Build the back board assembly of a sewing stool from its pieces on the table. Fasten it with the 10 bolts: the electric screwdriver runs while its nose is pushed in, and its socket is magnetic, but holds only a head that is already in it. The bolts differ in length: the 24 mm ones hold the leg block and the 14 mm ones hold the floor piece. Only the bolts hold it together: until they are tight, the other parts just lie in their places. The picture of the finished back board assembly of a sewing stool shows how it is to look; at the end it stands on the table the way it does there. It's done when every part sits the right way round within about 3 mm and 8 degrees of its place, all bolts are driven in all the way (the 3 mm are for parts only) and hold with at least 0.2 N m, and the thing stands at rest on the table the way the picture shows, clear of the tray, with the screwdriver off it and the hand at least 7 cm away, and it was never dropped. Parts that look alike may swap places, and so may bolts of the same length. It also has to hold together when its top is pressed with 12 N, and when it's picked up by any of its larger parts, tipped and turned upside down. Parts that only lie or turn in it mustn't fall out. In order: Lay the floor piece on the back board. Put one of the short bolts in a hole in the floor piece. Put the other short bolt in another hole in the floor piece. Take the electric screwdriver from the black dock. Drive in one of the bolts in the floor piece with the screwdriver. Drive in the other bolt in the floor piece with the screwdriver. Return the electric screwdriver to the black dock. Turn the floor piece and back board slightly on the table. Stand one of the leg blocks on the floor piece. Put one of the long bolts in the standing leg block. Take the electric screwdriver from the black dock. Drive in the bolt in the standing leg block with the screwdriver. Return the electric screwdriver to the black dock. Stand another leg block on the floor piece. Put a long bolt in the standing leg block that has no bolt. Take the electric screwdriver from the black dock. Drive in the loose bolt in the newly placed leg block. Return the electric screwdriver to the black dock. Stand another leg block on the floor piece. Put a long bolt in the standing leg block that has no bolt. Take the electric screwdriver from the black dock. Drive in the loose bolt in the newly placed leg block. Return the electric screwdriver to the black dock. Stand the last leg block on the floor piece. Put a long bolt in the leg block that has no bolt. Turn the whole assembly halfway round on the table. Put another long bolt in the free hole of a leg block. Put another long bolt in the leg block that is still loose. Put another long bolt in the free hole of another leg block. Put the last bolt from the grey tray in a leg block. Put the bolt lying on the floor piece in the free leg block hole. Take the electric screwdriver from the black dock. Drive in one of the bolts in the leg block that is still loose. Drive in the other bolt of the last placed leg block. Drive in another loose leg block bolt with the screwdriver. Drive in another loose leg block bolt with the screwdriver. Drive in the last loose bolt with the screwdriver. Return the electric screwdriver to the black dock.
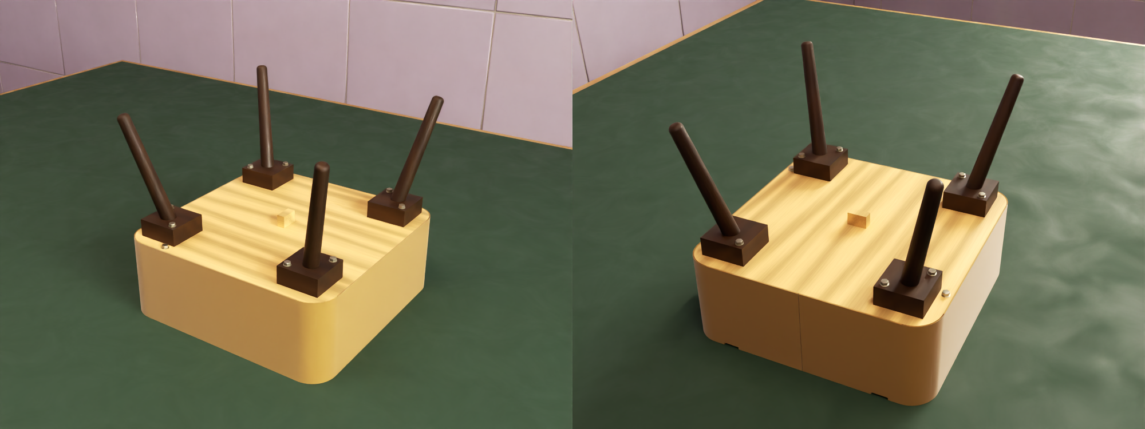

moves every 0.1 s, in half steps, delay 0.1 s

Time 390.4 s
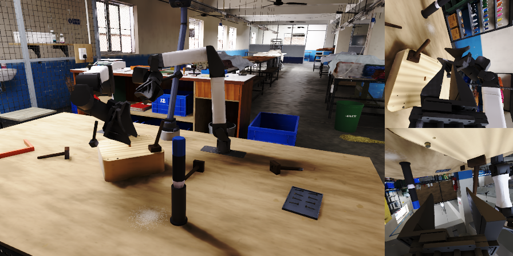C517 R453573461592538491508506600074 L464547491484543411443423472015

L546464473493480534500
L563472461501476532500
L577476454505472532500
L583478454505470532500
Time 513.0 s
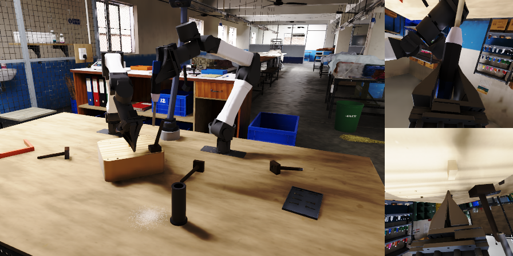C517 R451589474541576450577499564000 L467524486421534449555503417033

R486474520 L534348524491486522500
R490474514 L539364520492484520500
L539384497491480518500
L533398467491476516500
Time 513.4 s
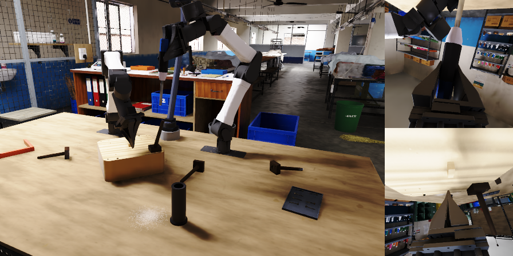C517 R449587476541577451577499563000 L474509490425534443561503421033

L517414435489476517500
L505426407488476519500
L506438390485476518500
L514442383484476514500
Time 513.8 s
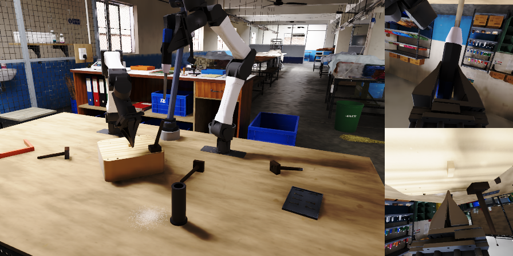C517 R449587476541577451577499563000 L477504475435535432573502432033

L522442382484476514500
L528444386482478515500
L535448390481480513500
L542450390479480512500
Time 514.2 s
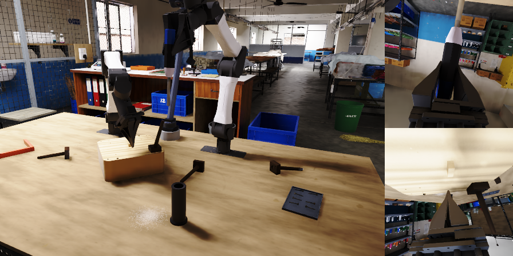C517 R449587476541577451577499563000 L482505457446538425582501442033

L542452390479482512500
L536458392479484512500
L520472393478486510500
L506486392480488509500
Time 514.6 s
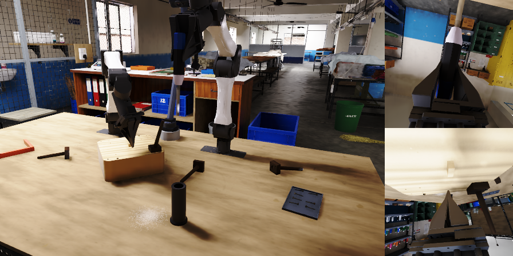C517 R449587476541577451577499563000 L490509439456540419588501453033

L498498393480490509500
L496506393481490507500
L497514395481490507500
L497516395481490507500
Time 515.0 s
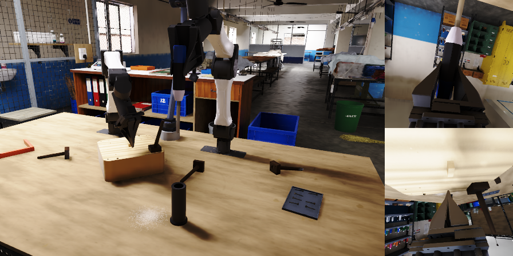C517 R449587476541577451577499563000 L490517422462540416591501459033

L503518399481490507500
L506514409481490507500
L507510423479492507500
L507504436477492508500
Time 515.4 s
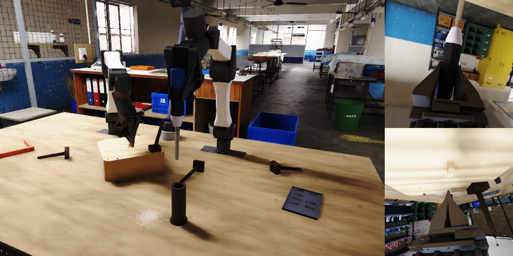C517 R449587476541577451577499563000 L491531407467541415593501464033

L506482456475494509500
L506460475474496509500
L505450483
L504446488
